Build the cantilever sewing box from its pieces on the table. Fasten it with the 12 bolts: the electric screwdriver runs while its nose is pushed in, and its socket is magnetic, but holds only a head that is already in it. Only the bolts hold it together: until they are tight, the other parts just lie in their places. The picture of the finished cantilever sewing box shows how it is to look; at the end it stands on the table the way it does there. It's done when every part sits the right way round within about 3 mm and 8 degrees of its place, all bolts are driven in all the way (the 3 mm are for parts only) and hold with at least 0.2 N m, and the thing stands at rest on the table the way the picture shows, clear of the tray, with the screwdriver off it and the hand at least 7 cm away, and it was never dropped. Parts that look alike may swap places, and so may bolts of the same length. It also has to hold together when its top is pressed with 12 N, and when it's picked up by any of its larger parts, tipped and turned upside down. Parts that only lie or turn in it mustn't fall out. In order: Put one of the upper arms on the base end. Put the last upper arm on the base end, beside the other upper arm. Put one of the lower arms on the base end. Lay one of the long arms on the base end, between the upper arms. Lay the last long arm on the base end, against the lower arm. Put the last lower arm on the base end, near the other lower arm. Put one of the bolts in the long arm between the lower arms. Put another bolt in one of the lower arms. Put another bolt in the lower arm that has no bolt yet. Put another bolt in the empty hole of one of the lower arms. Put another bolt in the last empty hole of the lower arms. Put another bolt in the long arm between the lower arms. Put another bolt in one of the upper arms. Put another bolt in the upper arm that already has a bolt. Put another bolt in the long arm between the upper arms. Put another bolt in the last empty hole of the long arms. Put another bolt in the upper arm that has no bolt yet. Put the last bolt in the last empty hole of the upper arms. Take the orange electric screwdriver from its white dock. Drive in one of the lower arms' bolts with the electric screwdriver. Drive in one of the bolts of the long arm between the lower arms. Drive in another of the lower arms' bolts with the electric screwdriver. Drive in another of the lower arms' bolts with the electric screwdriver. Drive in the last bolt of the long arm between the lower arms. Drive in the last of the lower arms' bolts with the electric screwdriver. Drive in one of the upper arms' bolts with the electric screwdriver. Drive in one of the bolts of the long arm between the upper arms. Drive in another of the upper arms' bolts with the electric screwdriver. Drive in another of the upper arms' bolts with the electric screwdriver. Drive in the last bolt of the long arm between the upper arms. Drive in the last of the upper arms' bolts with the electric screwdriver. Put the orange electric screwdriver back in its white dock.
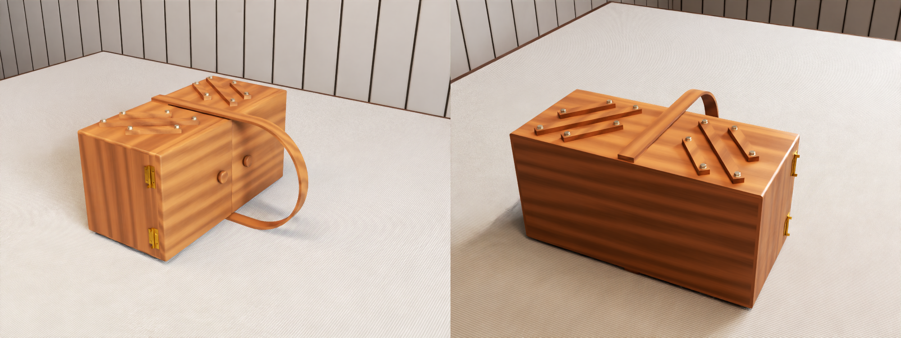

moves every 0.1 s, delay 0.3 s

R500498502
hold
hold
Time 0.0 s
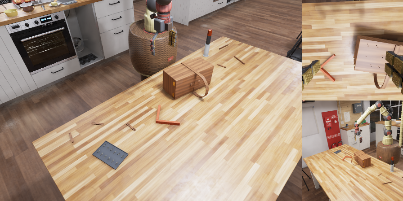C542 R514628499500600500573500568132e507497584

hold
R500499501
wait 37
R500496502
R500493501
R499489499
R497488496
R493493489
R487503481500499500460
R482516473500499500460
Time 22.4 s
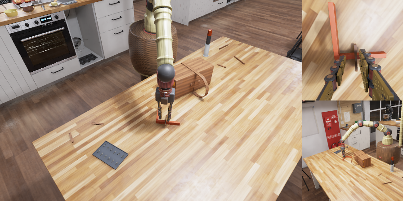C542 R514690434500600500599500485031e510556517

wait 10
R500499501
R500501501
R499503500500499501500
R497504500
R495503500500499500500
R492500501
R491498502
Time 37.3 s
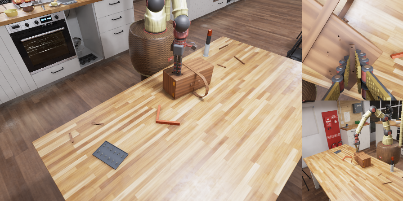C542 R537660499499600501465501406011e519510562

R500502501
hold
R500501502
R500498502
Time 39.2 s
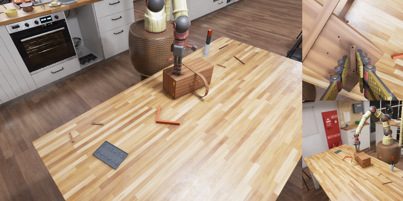C542 R537661499499600501465501406018e520510561

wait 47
R500497501
R500494502
R501490502500499500500
R503485504500497500500
R508483508500493500500
R516482515500486500500
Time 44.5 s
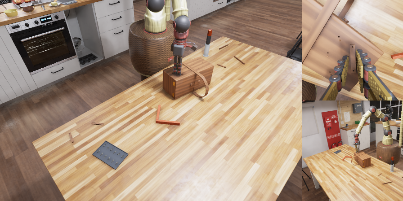C542 R537660499499600501466501406018e519510562

R525486522500478500540
R534490528500471500540
R540495534500466500540
R543497535500463500540
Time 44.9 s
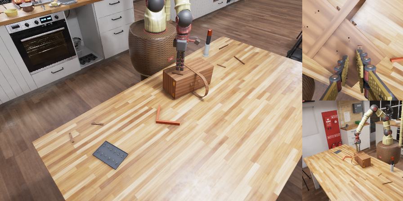C542 R541654503499600501479501402018e520507567

R543498536500462500540
R543499536501462499537
R543500538501462499500
R544501538501462499500
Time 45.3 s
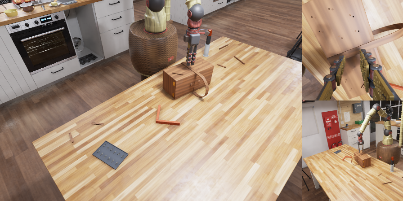C542 R559653517498600499533500406042e527504577

R546502537501462499500
R546503538501463499500
R545507538501464499500
R543511537501464499500
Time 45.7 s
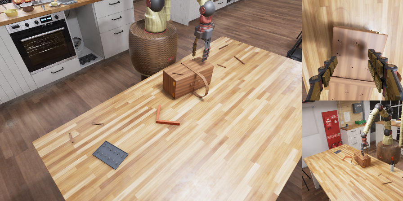C542 R575653530498600499572501430071e533503581

R541516535501465499500
R539519534501466499500
R539521533501466499500
R538524533501466499500
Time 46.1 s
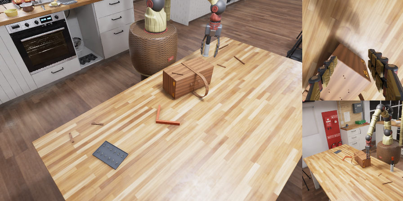C542 R593657545498600499597502475070e542505586

R538527534501467498500
R536528535501467498500
R536527534501467499500
R536526532501467499500
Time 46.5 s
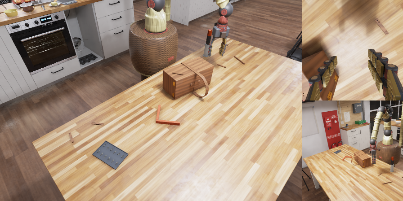C542 R611668560498600498596502528070e559513589

R534527529501469499500
R530527526501473499500
R523525521501479499500
R515521514501486498500
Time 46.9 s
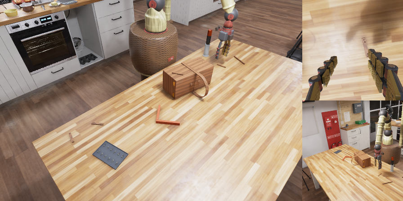C542 R624678572499600499577502563070e569520593

R508516507500492498500
R503510502
R500505501
R499501500
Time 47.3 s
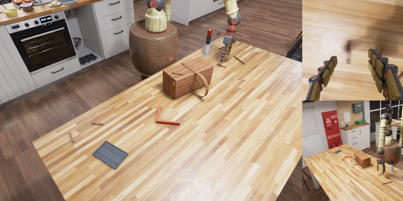C542 R633688579499600499558501582070e579529596

hold
hold
hold
hold
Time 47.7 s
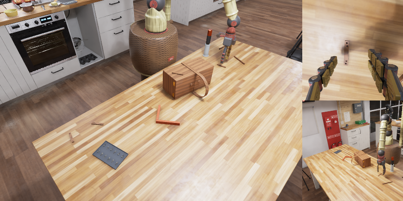C542 R634690580500600499557501582070e581531596

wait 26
R499498500500500500460
R499499498500501500460
R501501495500502500460
R503504490500504500500
R506507485500506500500
R506509483500506500464
R505511484500506499500
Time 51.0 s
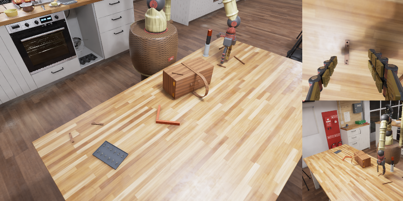C542 R634691579500600499558501582069e582532595

R502509490500504499500
R499507496
hold
R498500500
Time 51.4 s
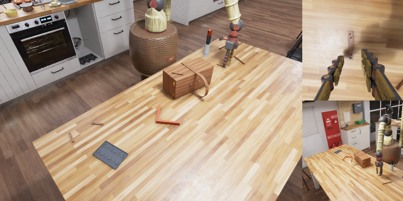C542 R637695572500600499564501577035e584537591

hold
hold
hold
hold
